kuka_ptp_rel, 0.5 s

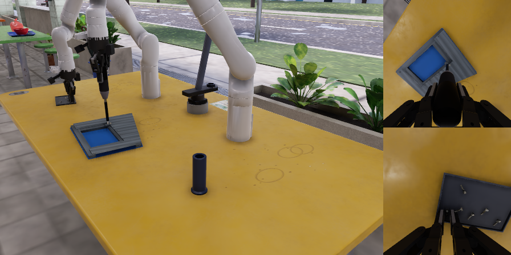R joints -8 38 20 116 -26 29 44, 432 -482 30, 1 -1 -100, -5 -100 1, 11. L joints 42 34 -7 74 4 72 -2, 427 -59 227, 0 -1 -100, -74 -67 0, 37. Camera 914 1144 536, -56 -73 -39, -79 61 0

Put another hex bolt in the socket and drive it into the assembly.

R: PTP_REL {A1 0.26, A2 0.09, A3 0.53, A4 -0.07, A5 -0.75, A6 0.29, A7 0.82}
R: GRIP(7.1)
L: PTP_REL {A1 0.00, A2 0.16, A3 0.00, A4 0.32, A5 0.03, A6 -0.47, A7 -0.02}
L: GRIP(0.2)
